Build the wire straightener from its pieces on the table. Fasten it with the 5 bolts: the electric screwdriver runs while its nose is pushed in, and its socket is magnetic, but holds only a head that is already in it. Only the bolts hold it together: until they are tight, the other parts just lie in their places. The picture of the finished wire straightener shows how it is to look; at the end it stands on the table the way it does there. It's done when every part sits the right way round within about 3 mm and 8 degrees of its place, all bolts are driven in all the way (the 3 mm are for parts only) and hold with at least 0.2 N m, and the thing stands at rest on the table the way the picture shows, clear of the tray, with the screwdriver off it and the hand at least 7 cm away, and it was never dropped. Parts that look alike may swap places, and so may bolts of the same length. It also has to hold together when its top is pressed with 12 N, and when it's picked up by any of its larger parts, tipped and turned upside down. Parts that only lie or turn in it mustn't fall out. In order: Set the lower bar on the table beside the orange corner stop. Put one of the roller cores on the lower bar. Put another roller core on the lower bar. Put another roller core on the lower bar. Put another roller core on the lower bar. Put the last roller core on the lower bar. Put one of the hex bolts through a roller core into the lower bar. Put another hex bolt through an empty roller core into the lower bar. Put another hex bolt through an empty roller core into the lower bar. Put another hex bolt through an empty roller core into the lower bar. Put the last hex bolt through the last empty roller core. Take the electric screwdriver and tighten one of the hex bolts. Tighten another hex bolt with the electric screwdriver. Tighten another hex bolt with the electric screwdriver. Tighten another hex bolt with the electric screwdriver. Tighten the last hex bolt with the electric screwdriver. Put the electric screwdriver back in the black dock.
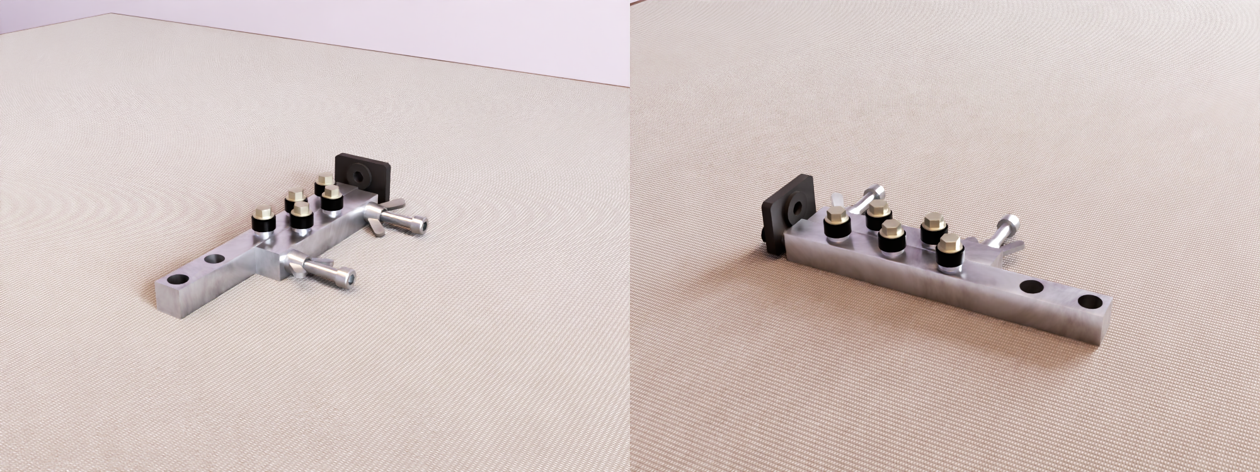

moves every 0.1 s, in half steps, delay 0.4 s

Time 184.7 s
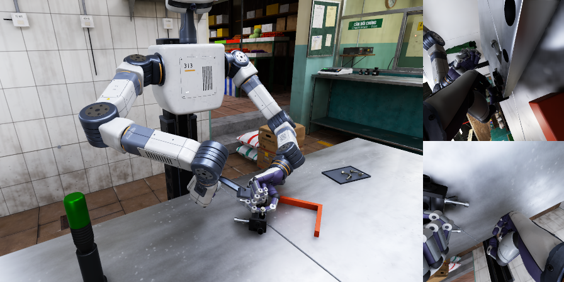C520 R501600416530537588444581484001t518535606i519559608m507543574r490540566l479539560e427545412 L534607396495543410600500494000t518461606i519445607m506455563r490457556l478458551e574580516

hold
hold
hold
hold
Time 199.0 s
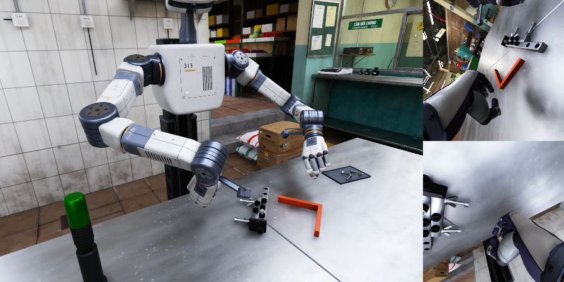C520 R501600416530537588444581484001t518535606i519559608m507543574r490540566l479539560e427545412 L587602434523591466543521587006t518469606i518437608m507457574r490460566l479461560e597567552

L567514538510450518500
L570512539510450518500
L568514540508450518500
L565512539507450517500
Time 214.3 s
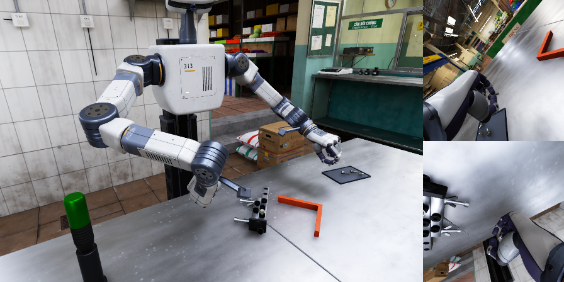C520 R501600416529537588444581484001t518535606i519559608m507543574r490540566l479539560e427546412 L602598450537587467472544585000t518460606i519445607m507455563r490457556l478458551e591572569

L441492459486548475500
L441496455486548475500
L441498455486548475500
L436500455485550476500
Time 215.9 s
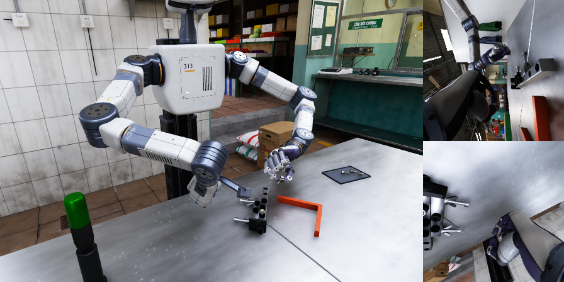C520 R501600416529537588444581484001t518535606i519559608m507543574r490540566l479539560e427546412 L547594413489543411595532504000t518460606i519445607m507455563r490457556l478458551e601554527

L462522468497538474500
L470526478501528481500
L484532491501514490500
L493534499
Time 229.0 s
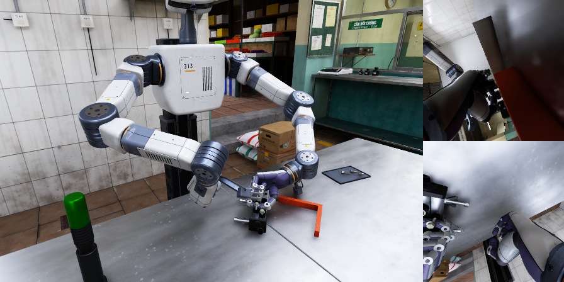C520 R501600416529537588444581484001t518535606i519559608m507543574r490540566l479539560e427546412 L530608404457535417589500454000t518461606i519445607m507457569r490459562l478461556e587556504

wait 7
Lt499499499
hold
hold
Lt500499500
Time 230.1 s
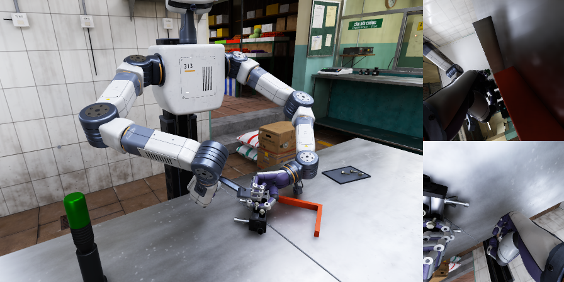C520 R501600416529537588444581484001t518535606i519559608m507543574r490540566l479539560e427546412 L530608404457535417589500454000t518461606i519445607m507457569r490459562l478461556e587556504

hold
hold
hold
hold
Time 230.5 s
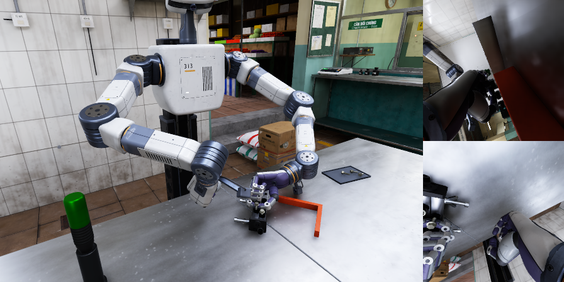C520 R501600416529537588444581484001t518535606i519559608m507543574r490540566l479539560e427546412 L530608404457535417589500454000t517461606i519445607m507457569r490459562l478461556e587556503

hold
hold
Li500501500
Lt500501500i500499500
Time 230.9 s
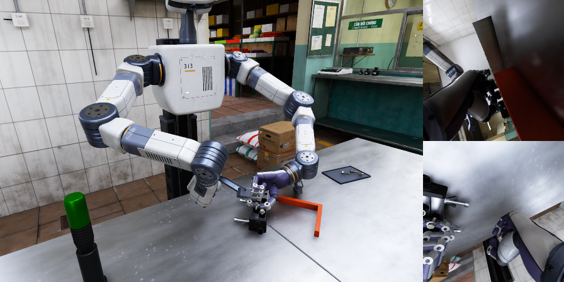C520 R501600416529537588444581484001t518535606i519559608m507543574r490540566l479539560e427546412 L530608404457535417589500454000t517461606i519445608m507457569r490459562l478461556e587556503

Lt500503500i500497500
hold
Lm500500501r500500501
Lt500503500i499498500m500500502r500500502l500500502
Li499498500m500500503
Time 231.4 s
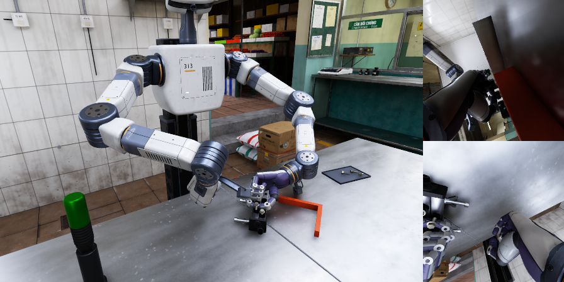C520 R501600416529537588444581484001t518535606i519559608m507543574r490540566l479539560e427546412 L530608404457535417589500454000t517462606i519444608m507457570r490459562l478461556e587556504

Lr500500502
Li500499500m499500502l501500501
Lt500505500i499495500
Lm500500501r500501501l500500501
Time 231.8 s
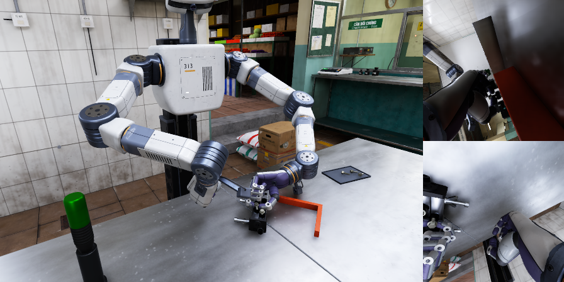C520 R501600416529537588444581484001t518535606i519559608m507543574r490540566l479539560e427546412 L530608404457535417589500454002t517465606i518441608m507457572r490459564l478461558e587556504

Ll500500501
Li500499500m500500501
Lr500500501
hold
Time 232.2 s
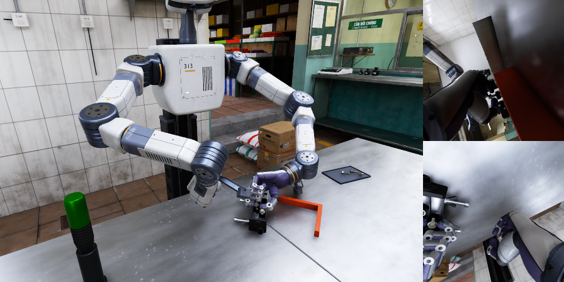C520 R501600416529537588444581484001t518535606i519559608m507543574r490540566l479539560e427546412 L530608404457535417589500454008t517469606i518436608m506457573r490459565l479461559e587556504

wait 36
L501498502497500499500
hold
hold
hold
hold
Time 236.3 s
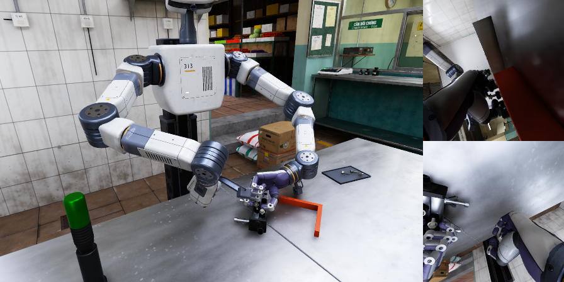C520 R501600416530537588444581484001t518535606i519559608m507543574r490540566l479539560e427546412 L530608404457535417589500454010t517471606i518435608m506457574r490460566l479461560e588556504

hold
Lt500499500
Lt500497499i500503499m500500499r500500499l500500499
L500500500503498501500t500496499i500504499m500500497r500500497l500500497
Lt501496498i501504498l501500497
Lt501497499i501504499m500500497r500500497
Lt500498499m500500497r500500497l501499498
Lt500498500m500500497r500500497l500500498
Lt500498500i500502500m500500497r500500497l500500498
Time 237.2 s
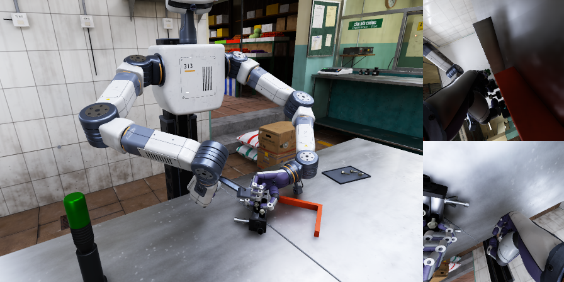C520 R501600416529537588444581484001t518535606i519559608m507543574r490540566l479539560e427546412 L530608404457535417589500455005t517468605i518438607m506457572r490460564l479461558e588556504

Lm500500497r500500497l500500498
Lt500498500i500502500m500500497l500499498
Lt500497500i500502500m500500497r500499498l500499498
Li500502500m500499498r500499498
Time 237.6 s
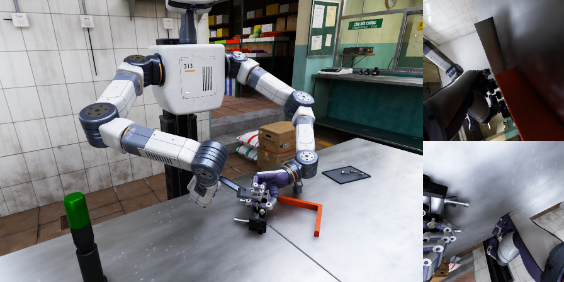C520 R501600416529537588444581484001t518535606i519559608m507543574r490540566l479539560e427546412 L530608404458535417589500455000t518464605i519441606m506457568r490460561l479460555e588556504

Lt500498499i500502499m500499498l500499499
Lt500498499i500502499m500499499r500499499l500499499
Li500502500m500499499
Li500502500r499499499
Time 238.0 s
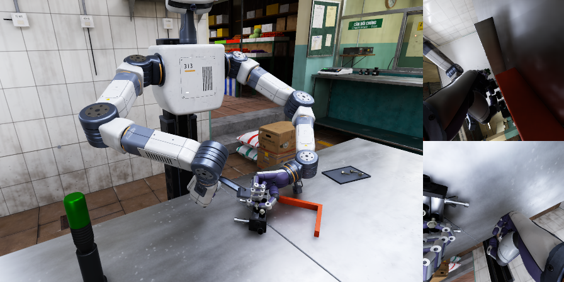C520 R501600416529537588444581484001t518535606i519559608m507543574r490540566l479539560e427546412 L530608404458535417589500455000t518462605i519444606m506457565r490459558l479459552e588556504

Lt500498500r499499499
Li500502499r500499499
Lt500498500i500502500r500499499
Lt500498500
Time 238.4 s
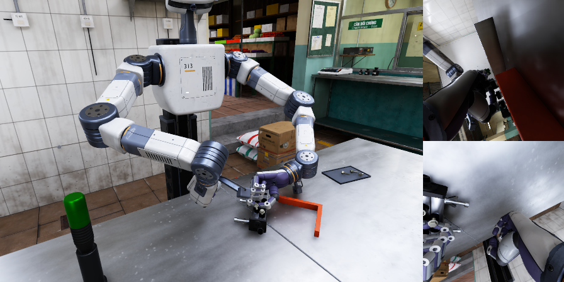C520 R501600416529537588444581484001t518535606i519559608m507543574r490540566l479539560e427546412 L530608404458535417589500455000t518460604i519446606m506455563r490458557l478458551e588556504

hold
Lt500497500i500503499
hold
Lt500497499
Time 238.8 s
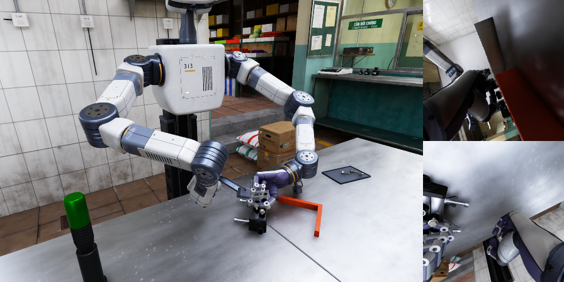C520 R501600416529537588444581484001t518535606i519559608m507543574r490540566l479539560e427546412 L530608404458535417589500455000t518459604i519447606m506455563r490457556l478458551e588556504

Li501504498
hold
hold
hold
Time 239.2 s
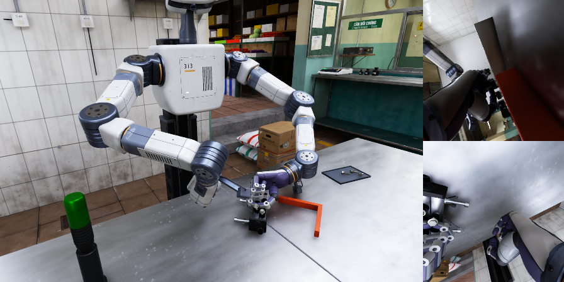C520 R501600416529537588444581484001t518535606i519559608m507543574r490540566l479539560e427546412 L530608404458535417589500455000t518458605i519447607m506455563r490457556l478458551e588556504

hold
hold
hold
hold
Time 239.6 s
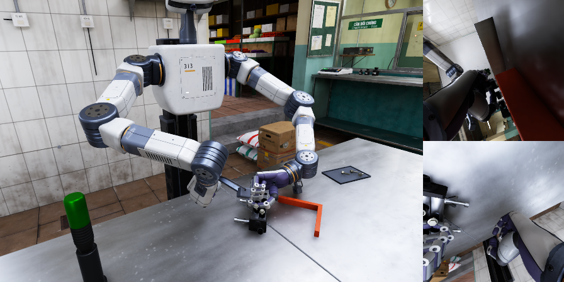C520 R501600416529537588444581484001t518535606i519559608m507543574r490540566l479539560e427546412 L530608404458535417589500455000t518458605i519447607m506455563r490457556l478458551e588556504

hold
hold
hold
hold
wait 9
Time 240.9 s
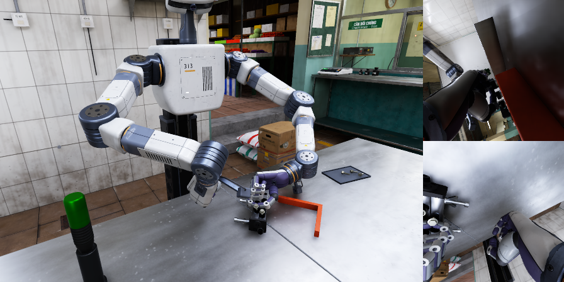C520 R501600416529537588444581484001t518535606i519559608m507543574r490540566l479539560e427546412 L530608404458535417589500455000t518458605i519447607m506455563r490457556l478458551e588556504

hold
hold
hold
hold
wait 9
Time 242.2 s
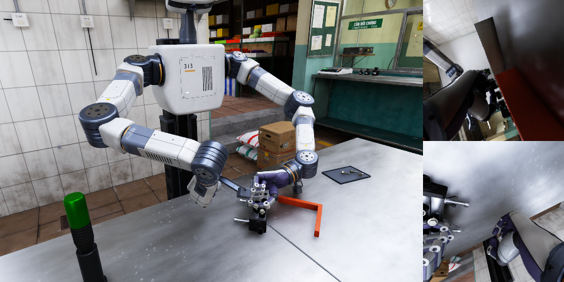C520 R501600416529537588444581484001t518535606i519559608m507543574r490540566l479539560e427546412 L530608404458535417589500455000t518458605i519447607m506455563r490457556l478458551e588556504

hold
hold
hold
hold
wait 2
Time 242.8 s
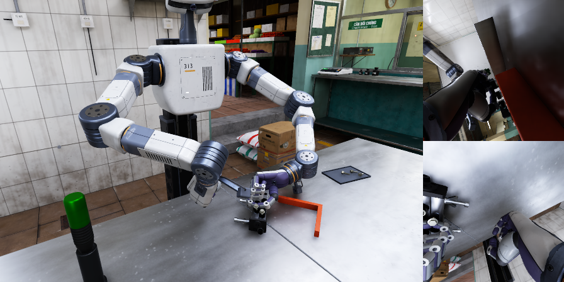C520 R501600416529537588444581484001t518535606i519559608m507543574r490540566l479539560e427546412 L530608404458535417589500455000t518458605i519447607m506455563r490457556l478458551e588556504

hold
hold
hold
hold
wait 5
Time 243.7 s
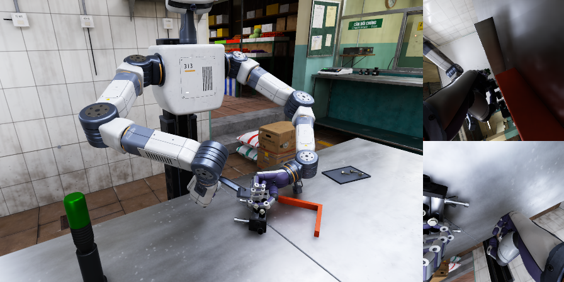C520 R501600416529537588444581484001t518535606i519559608m507543574r490540566l479539560e427546412 L530608404458535417589500455000t518458605i519447607m506455563r490457556l478458551e588556504

hold
hold
hold
hold
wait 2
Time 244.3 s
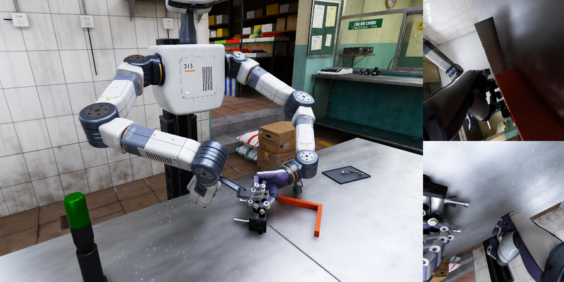C520 R501600416529537588444581484001t518535606i519559608m507543574r490540566l479539560e427546412 L530608404458535417589500455000t518458605i519447607m506455563r490457556l478458551e588556504

hold
hold
hold
hold
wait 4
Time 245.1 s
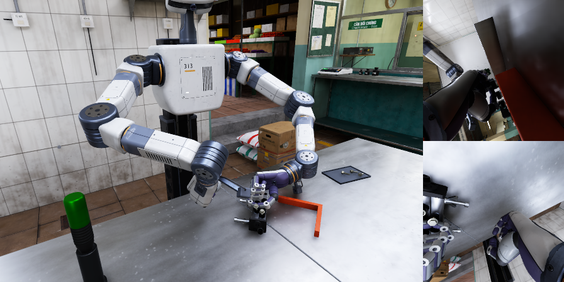C520 R501600416529537588444581484001t518535606i519559608m507543574r490540566l479539560e427546412 L530608404458535417589500455000t518458605i519447607m506455563r490457556l478458551e588556504

hold
hold
hold
hold
hold
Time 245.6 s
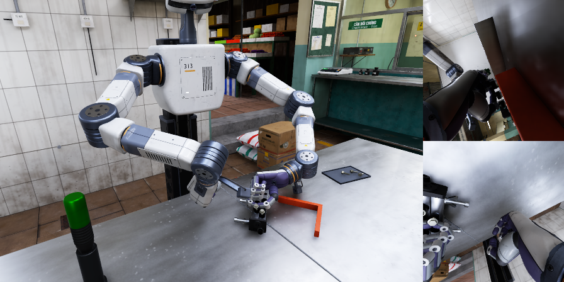C520 R501600416529537588444581484001t518535606i519559608m507543574r490540566l479539560e427546412 L530608404458535417589500455000t518458605i519447607m506455563r490457556l478458551e588556504

hold
hold
hold
hold
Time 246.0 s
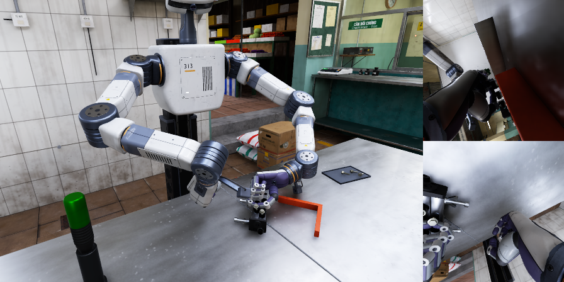C520 R501600416529537588444581484001t518535606i519559608m507543574r490540566l479539560e427546412 L530608404458535417589500455000t518458605i519447607m506455563r490457556l478458551e588556504

hold
hold
hold
hold
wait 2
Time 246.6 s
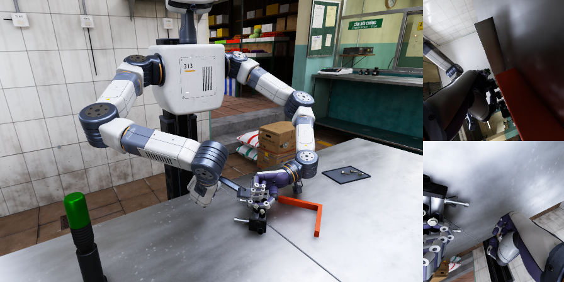C520 R501600416529537588444581484001t518535606i519559608m507543574r490540566l479539560e427546412 L530608404458535417589500455000t518458605i519447607m506455563r490457556l478458551e588556504

hold
hold
hold
hold
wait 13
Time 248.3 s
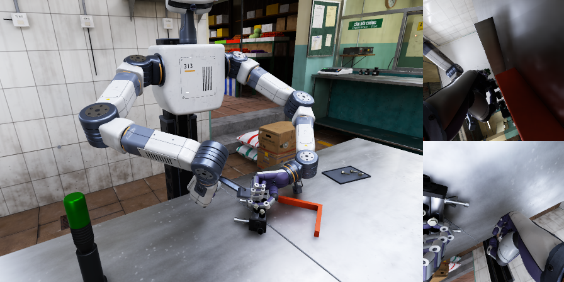C520 R501600416529537588444581484001t518535606i519559608m507543574r490540566l479539560e427546412 L530608404458535417589500455000t518458605i519447607m506455563r490457556l478458551e588556504

hold
hold
hold
hold
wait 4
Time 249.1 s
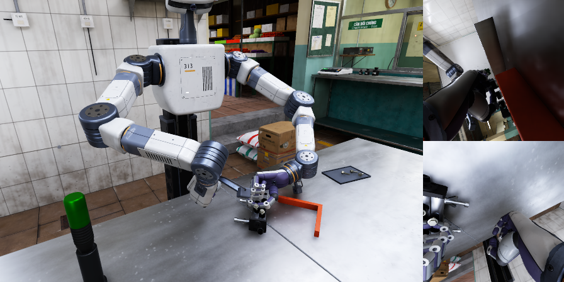C520 R501600416529537588444581484001t518535606i519559608m507543574r490540566l479539560e427546412 L530608404458535417589500455000t518458605i519447607m506455563r490457556l478458551e588556504

hold
hold
hold
hold
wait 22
